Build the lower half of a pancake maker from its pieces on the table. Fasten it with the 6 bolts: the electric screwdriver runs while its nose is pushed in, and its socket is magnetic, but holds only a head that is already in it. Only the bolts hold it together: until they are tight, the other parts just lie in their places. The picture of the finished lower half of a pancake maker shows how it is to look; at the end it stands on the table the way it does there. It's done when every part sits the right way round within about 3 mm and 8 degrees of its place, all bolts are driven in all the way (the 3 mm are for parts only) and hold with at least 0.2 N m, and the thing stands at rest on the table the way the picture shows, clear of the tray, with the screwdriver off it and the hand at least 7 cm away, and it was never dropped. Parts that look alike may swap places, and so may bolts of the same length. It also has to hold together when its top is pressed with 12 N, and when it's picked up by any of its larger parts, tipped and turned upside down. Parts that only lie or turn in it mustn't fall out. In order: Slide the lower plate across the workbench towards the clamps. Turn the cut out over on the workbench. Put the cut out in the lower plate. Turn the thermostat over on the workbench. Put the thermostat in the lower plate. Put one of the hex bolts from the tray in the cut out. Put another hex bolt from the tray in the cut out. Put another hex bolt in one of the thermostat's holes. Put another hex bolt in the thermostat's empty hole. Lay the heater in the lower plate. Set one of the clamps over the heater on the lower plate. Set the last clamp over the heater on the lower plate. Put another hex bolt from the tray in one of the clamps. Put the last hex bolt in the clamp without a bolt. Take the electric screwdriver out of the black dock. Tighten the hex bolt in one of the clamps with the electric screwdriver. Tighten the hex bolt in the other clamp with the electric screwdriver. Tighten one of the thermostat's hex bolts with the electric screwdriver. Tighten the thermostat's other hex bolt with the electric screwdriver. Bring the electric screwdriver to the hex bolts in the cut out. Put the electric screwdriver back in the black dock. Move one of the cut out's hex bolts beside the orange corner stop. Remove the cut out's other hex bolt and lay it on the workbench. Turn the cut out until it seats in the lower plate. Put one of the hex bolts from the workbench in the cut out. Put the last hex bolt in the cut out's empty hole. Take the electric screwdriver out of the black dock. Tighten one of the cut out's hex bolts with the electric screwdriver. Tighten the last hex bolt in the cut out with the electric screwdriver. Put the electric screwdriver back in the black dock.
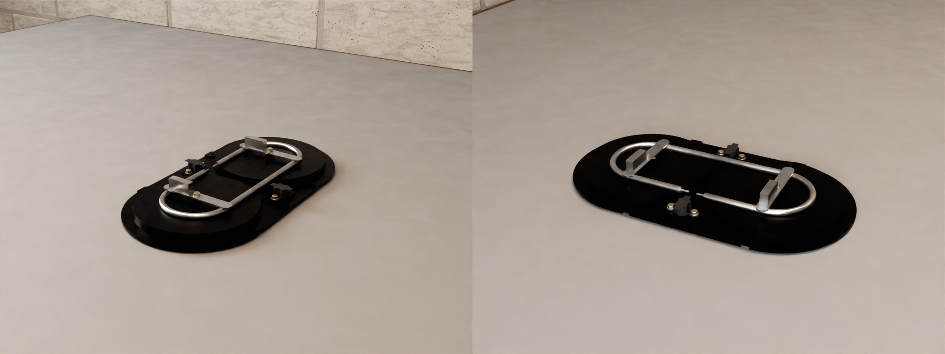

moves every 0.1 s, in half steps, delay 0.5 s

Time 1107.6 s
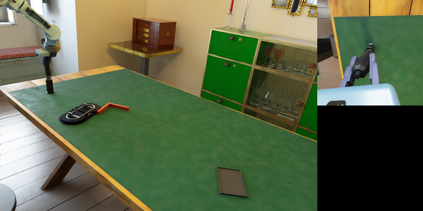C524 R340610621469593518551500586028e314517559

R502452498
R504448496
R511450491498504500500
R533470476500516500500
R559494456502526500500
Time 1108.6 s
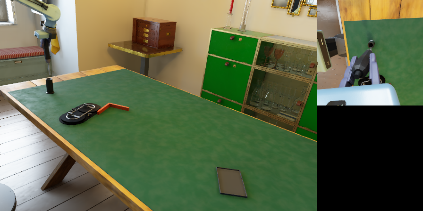C524 R344585618470593520555500583028e309510550

R580512437500536500500
R580512435502536500500
R582510433502536500500
R580510433502536502500
R578510434500536500500
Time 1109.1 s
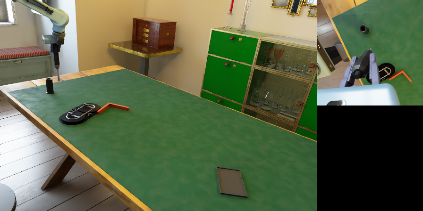C524 R366588602477593529579500561028e315509544

R578510432500536500500
R578508430502536500500
R576512430502536500500
R576512432500536500500
R574512432500536500500
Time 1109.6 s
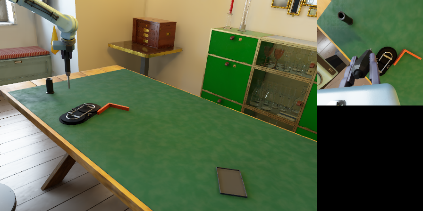C524 R390592582489592537596501527028e326512539

R572510434502534498500
R567512437502532498500
R561516444500530500500
R543526461500522500500
R525536477500514498500
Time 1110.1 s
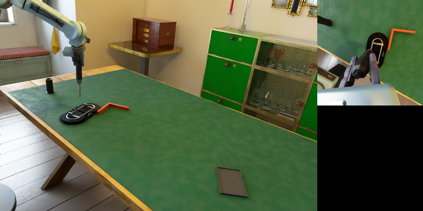C524 R412595563502592540600501493028e336518536

R511540489
R504534496
R500526500
R498516502
R498508500
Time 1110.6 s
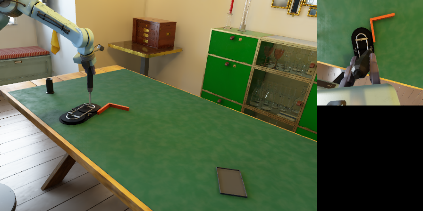C524 R428601549513591539594500467028e345525534

hold
R500498500502500502500
hold
hold
hold
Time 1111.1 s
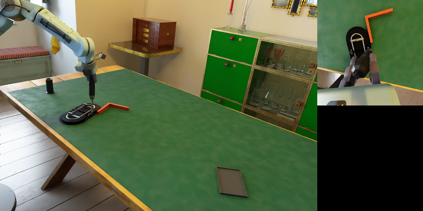C524 R429609548514591538594500466028e348527534

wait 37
R496500502
R493500505
R491500507502502498500
R489500507
R487500507502500498500
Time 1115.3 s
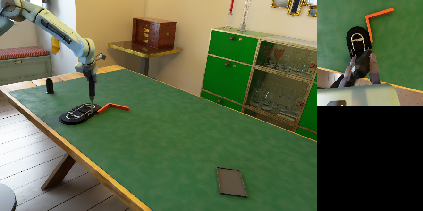C524 R429609548514591539594501466028e348527534

R491502505
R496502504502500500500
R498504502
hold
hold
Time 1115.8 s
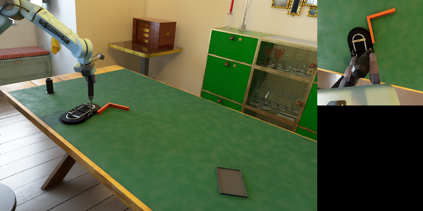C524 R427609550515591540594500465028e347526534

hold
hold
hold
hold
hold
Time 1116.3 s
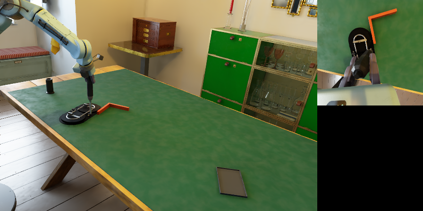C524 R426610551515590541594500465028e346525534

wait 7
R500500500
R500502500
R500502500
R500502500
R500502500
R500502500
R498502500
hold
R500496500
hold
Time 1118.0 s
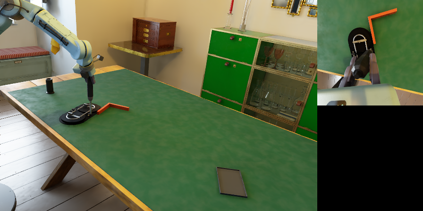C524 R426612551515590541594500465028e347526535

hold
hold
hold
hold
hold
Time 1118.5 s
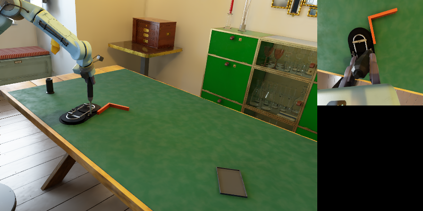C524 R426612551515590541594500465028e347526535

hold
hold
hold
hold
hold
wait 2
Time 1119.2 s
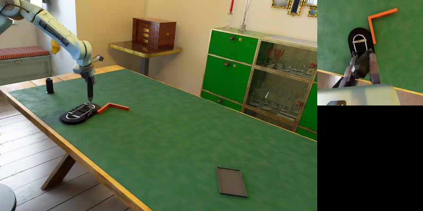C524 R426612551515590541594500465028e347526535

hold
hold
hold
hold
hold
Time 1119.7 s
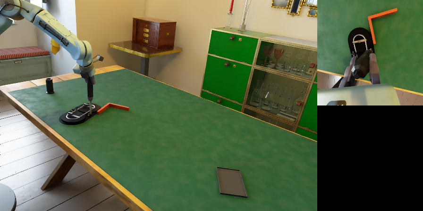C524 R426612551515590541594500465028e347526535

hold
hold
hold
hold
hold
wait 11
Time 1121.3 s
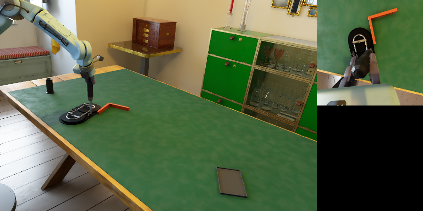C524 R426612551515590541594500465028e347526535

hold
hold
R500500498
hold
R498500500
hold
hold
R500500500
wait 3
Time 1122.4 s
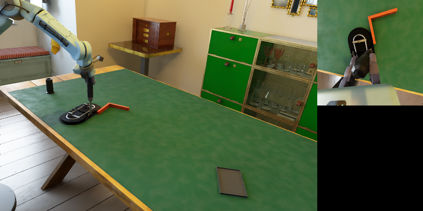C524 R426612551515590541594500465028e347526534

hold
hold
hold
hold
hold
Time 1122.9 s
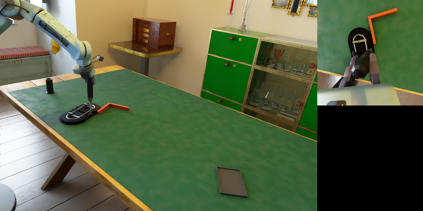C524 R426612551515590541594500465028e347526535

hold
hold
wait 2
R500504500
R500506500
hold
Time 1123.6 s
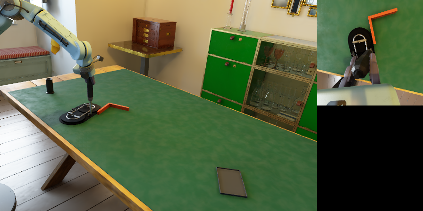C524 R426612551515590541594500465028e347526535

R500506500
R500508500
hold
hold
R500508500
hold
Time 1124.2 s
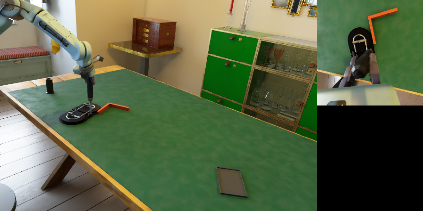C524 R426612551515590541594500465028e347526535

hold
hold
R500508500
hold
hold
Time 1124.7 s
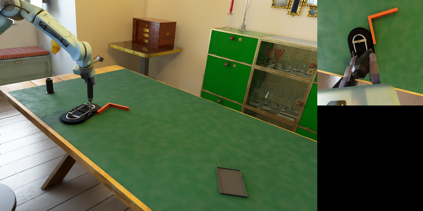C524 R426613551515590541594500465028e347526534

hold
hold
hold
hold
hold
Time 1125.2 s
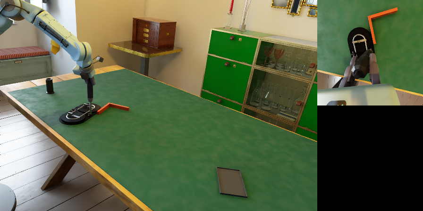C524 R426613551515590541594500465028e347526534

R500508502
R500510500
hold
R500510500
hold
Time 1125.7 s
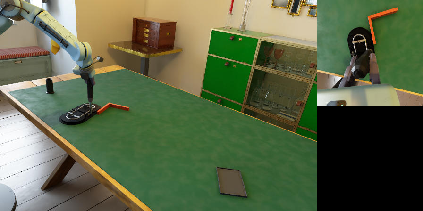C524 R426613551515590541594500465028e347526534

hold
R500510500
hold
R500510500
R500510502
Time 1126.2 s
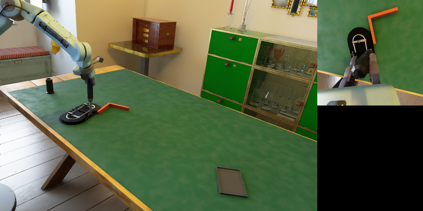C524 R426613551515590541594500465028e347527534

R500512502
hold
hold
hold
hold
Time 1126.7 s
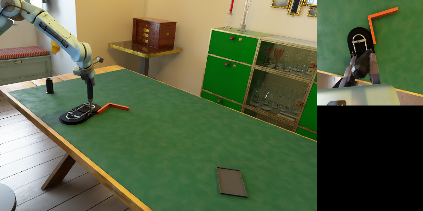C524 R426614551515590541594500465028e347527534

hold
hold
hold
R500512500
hold
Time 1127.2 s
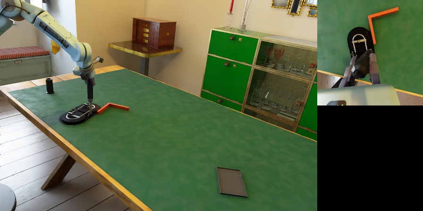C524 R426614551515590541594500466028e348527535

hold
hold
hold
hold
hold
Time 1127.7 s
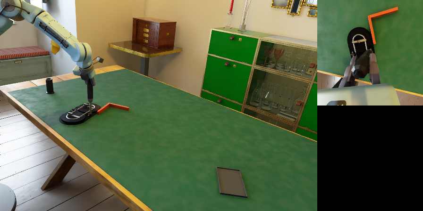C524 R426614551515590541594500465028e348527534

hold
R500510502
R502504502498500502500
R506498503498500504500
R512500501499500508500
